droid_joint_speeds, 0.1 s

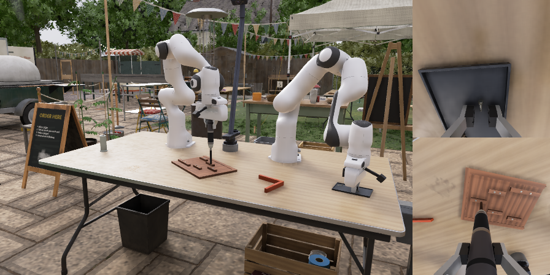R joints 3 14 47 121 -14 49 80, 432 69 235, 1 1 -100, -36 -93 -1, 30. L joints -86 38 33 128 -48 27 -117, 408 739 17, 0 0 -100, 97 -22 0, 18. Camera 1811 738 511, -87 -44 -21, -45 89 0

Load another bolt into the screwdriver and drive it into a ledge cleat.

[0.02, 0.01, 0.00, -0.04, 0.00, 0.03, 0.01, 1.00, 0.00, 0.00, 0.00, 0.00, 0.00, 0.00, 0.00, 0.78]
